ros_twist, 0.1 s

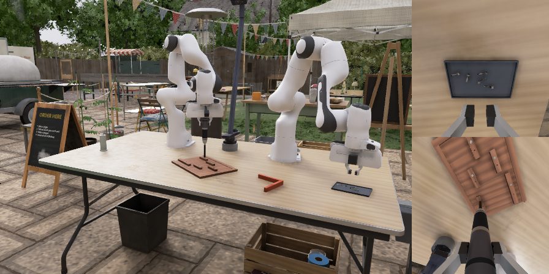R 304 -26 218, 1 0 -100, 54 -84 0, 30. L 393 728 82, 0 0 -100, 15 99 0, 16. Camera 1811 738 511, -87 -44 -21, -45 89 0

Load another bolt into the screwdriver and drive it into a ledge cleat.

right_twist: {linear: {x: 0.000, y: -0.001, z: 0.000}, angular: {x: 0.00, y: 0.00, z: 0.00}}
right_gripper: {position: 0.000}
left_twist: {linear: {x: 0.002, y: -0.001, z: 0.000}, angular: {x: 0.00, y: 0.00, z: 0.00}}
left_gripper: {position: 0.016}
